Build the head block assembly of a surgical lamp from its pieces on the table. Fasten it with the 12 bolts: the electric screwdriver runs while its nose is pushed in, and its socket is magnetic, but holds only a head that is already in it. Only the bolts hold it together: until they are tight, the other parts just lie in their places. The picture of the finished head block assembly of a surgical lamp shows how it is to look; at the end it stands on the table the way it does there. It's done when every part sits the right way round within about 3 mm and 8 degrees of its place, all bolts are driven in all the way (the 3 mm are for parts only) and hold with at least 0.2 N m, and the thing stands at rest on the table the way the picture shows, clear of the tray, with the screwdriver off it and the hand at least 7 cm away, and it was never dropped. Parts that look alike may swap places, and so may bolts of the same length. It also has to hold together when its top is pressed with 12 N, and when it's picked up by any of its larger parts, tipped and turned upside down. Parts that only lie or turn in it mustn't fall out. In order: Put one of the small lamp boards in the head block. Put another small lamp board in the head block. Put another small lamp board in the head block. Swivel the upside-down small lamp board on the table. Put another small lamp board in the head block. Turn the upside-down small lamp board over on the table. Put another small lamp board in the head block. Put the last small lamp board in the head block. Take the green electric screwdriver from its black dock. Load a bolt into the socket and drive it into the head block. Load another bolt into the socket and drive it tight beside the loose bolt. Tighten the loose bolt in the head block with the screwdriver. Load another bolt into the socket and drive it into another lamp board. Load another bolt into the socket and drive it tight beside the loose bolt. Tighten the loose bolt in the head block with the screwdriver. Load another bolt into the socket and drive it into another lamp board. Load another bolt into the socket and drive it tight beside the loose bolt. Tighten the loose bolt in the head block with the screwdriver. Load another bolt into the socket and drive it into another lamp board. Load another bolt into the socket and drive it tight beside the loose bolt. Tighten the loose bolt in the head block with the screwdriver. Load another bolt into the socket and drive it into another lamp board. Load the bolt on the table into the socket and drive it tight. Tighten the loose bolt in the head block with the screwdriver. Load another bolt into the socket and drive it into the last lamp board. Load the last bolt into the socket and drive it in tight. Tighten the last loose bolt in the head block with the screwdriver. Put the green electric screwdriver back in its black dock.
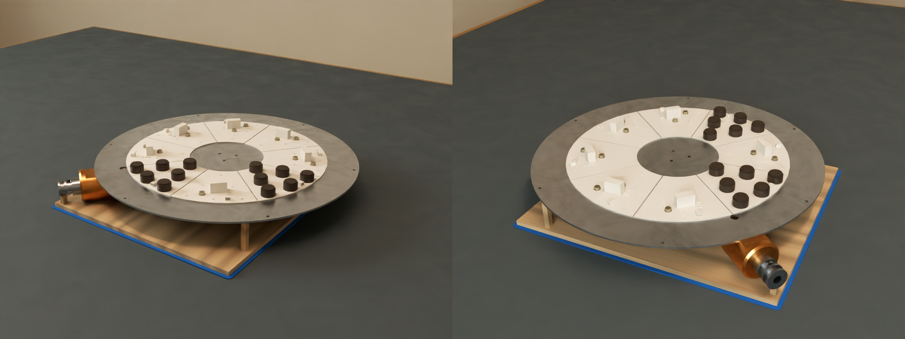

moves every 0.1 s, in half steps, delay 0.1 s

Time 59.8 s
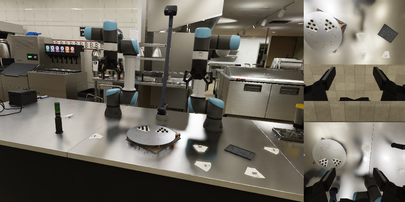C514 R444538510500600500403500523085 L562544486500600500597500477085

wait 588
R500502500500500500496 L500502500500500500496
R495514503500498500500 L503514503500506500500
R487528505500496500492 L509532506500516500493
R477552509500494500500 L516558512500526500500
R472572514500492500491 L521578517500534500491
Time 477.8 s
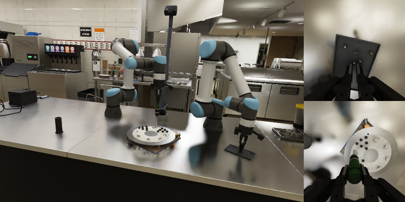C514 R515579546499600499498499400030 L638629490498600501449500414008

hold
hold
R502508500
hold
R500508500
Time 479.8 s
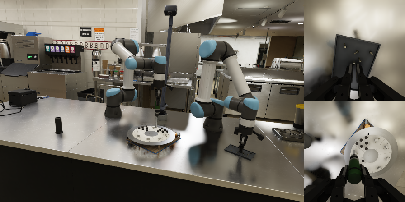C514 R515579546499600499498499400030 L638629490498600501449500414008

hold
hold
hold
hold
hold
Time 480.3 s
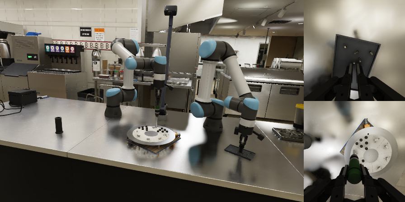C514 R515579546499600499498499400030 L638629490498600501449500414008

hold
hold
hold
hold
hold
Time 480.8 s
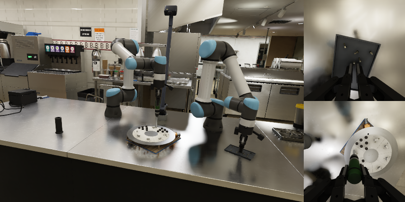C514 R515579546499600499498499400030 L638629490498600501449500414008

hold
hold
hold
hold
hold
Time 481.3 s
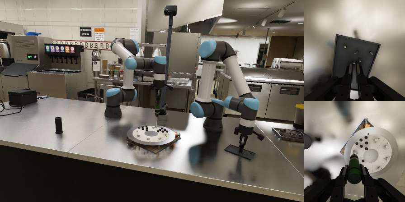C514 R515579546499600499498499400030 L638629490498600501449500414008

hold
R500502500 L502504500500500500495
R500488502
R497476497 L500504500500500500494
R488472487
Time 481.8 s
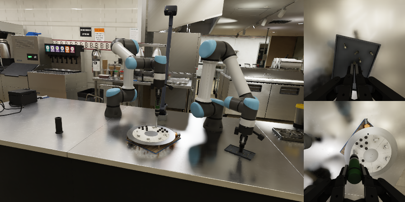C514 R515578546499600499498499400030 L638630490498600501449500414002

R482476480
R480490479
R485502484
R492510492
R498514498
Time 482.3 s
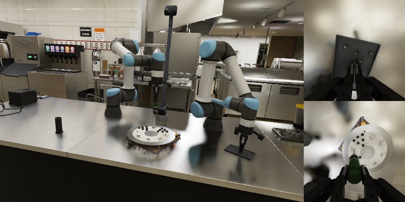C514 R511574541499600499498499400030 L638630490498600501449500414002

R500514500
R500512500
R500508500
R500510500
R500512500
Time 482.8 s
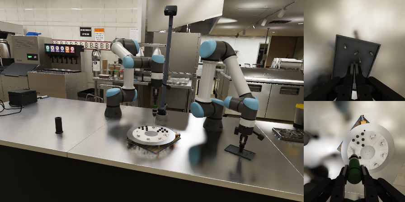C514 R511578541499600499498499400030 L638630490498600501449500414002

R500512500
hold
R500510500
hold
R500508500
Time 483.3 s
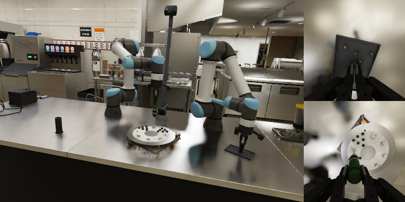C514 R511579541499600499498499400030 L638630490498600501449500414002

hold
R500508500
hold
hold
hold
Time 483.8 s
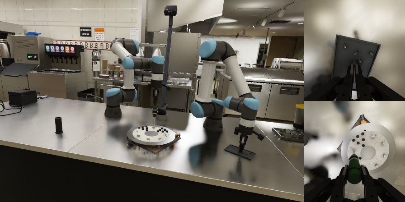C514 R511579541499600499498499400030 L638630490498600501449500414002

hold
hold
hold
hold
hold
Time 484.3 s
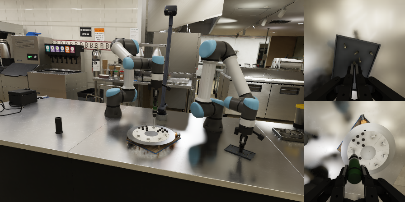C514 R511579541499600499498499400030 L638630490498600501449500414002

hold
R500508500
hold
hold
hold
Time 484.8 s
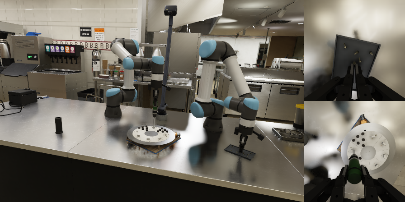C514 R511579541499600499498499400030 L638630490498600501449500414002

R500508500
hold
hold
hold
hold
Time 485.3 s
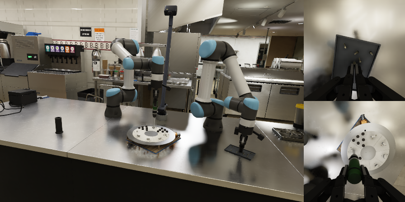C514 R511579541499600499498499400030 L638630490498600501449500414002

hold
hold
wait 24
R500494500 L500492500
R500476500 L500472502
R515456497 L493450505501488504500
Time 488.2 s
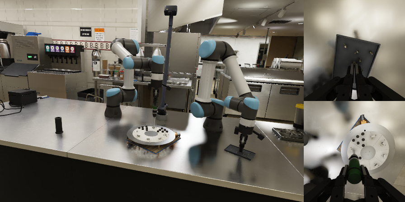C514 R511578541499600499498499400030 L638628490498600501449500414002

R539438490 L482434508506470510500
R565438486 L470444514513452515500
R584450480 L463468520518436522500
R593460475 L459484526521426525500
R594464474 L458486525525424524500
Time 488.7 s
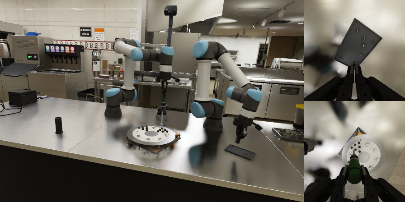C514 R526564537498600499498499400030 L631616494484598506487504401002

R594460474 L458486524530426523500
R594458474 L456486523534426522500
R594456474 L456486523538428521500
R593458475 L456486523543428520500
R590464475 L456486523547432519500
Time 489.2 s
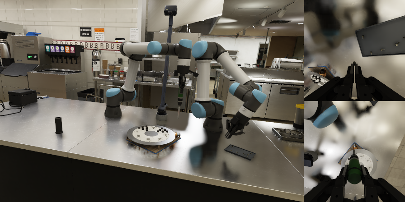C514 R552553530498600499498499400030 L619612501459590514549535420002

R590472475 L456486523549434517500
R577486478 L456486525554436516500
R555500481 L456484525556438514500
R534506487 L456484523559442513500
R520506492 L458486525563444512500
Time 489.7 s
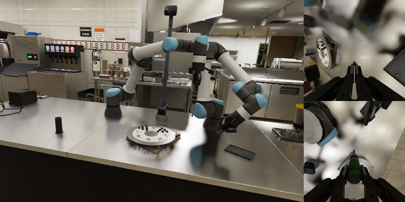C514 R572549525499600499498499400030 L606608508435573522573568493002

R511502494 L458486525565448512500
L458486524567452511500
R500498500 L458486524570454509500
L456484523574458508500
L458484524574462508500
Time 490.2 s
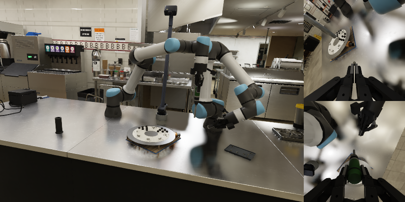C514 R574549524499600499498499400030 L595604514420553527557558558002

L458484524576466507500
L454486525574470506500
L447486527572476506500
L448490523552484505500
L453496518524492503500
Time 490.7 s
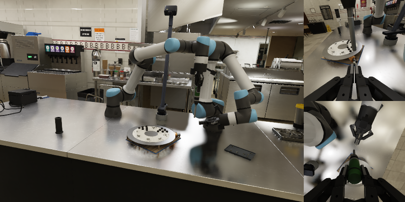C514 R574549524499600499498499400030 L582600520409529531534506594002

L464500513
L477500509
L489500504
hold
hold
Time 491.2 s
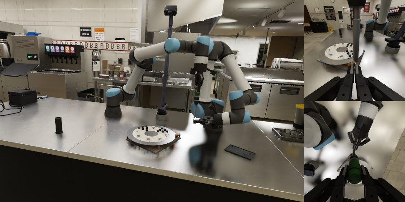C514 R573549524499600499498499400030 L575600523408526531532501595002

hold
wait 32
R498502500
R494508499
R493512496
R496510499
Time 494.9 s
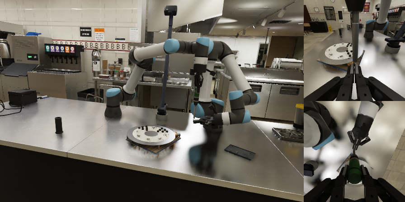C514 R573551524499600499498499400030 L575600523408526531532501595002

R500508500
R504502499
hold
R498500498
R494500499
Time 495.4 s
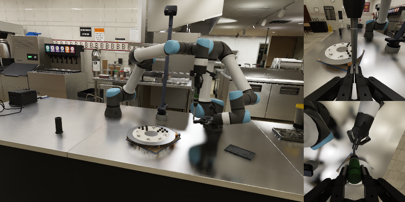C514 R573552523499600499498499400030 L575600523408526531532501595002

R494500501 L500498502
R499500506
R505500503
hold
R503500497
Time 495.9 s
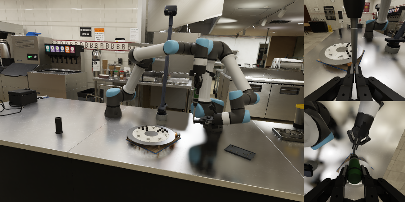C514 R573552524498600499498499400030 L575600523409526531532501595002

R499500494
R499500496
R498502500498510500500
R500502502498536500500
R502502500498562500500
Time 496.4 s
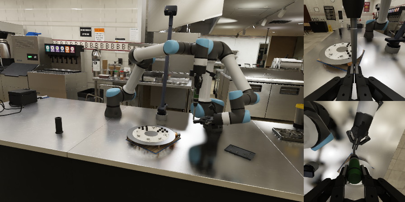C514 R572552524499600499491499400030 L575600523409526531532501595002

R502502498498584500500
R502500498498596500500
R500500498498600500500 L500500500
R500500500498598500500
R500502500498586500500
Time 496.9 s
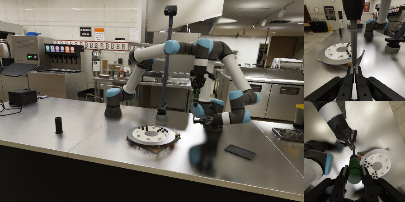C514 R573553524498600500416499446030 L575600523408526531532501595002

R502502500500554500500
R502500500500494500500
R500500500498444500500
R500500500498420498500
R500500500500414500500
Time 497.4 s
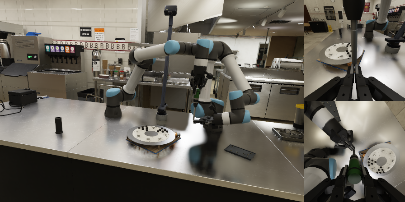C514 R573553524498600500424499435030 L575600523408526531532501595002

R502500500500424500500
R500500500500442500500
R500500500500472498500
hold
hold
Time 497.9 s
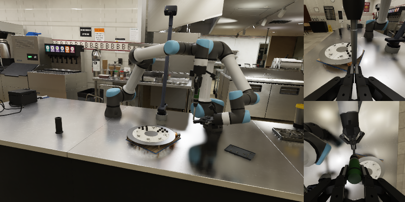C514 R573553524498600500457499410030 L575600523409526531532501595002

hold
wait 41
L500500500500500500514
L500500500500500500503
R496500501 L504498499
R479496504498498500500 L520494494
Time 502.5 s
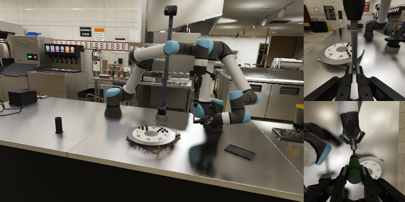C514 R572553524499600500457499410030 L576600523409526531532501595008

R457496507 L540494484497500497500
R436504504 L564498471486502489500
R418514500 L576508461475508476500
R408520500 L578520452461514463500
R401522503 L580530444451518452500
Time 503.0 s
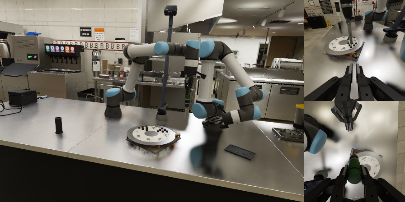C514 R557555524499600499458499409030 L590600516414542529536509593008

R399522504 L579536438448522446500
R399522504 L577536437451526444500
R397522504 L582534436453530443500
R399522502 L582532436456532441500
R399520502 L582532436458536440500
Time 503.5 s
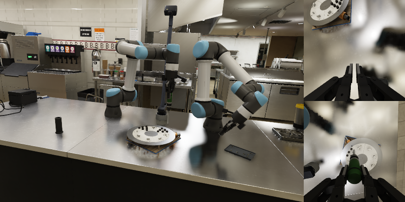C514 R526563525500600499458499409030 L615611497456589514568522570008

R400522500 L579534440464536439500
R398524500 L576540445470534442500
R400526500 L561544456476528450500
R405522502 L534542475486516468500
R416518502 L512536490
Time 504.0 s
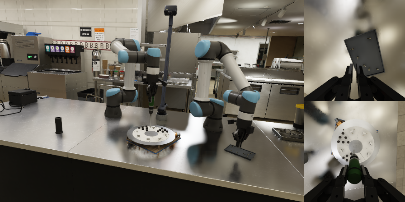C514 R501569525500600499458499409030 L632620485499600499589502546008

R436514500 L503526497497502495500
R455512500 L500516500
R473508500
R485502501
R494500501
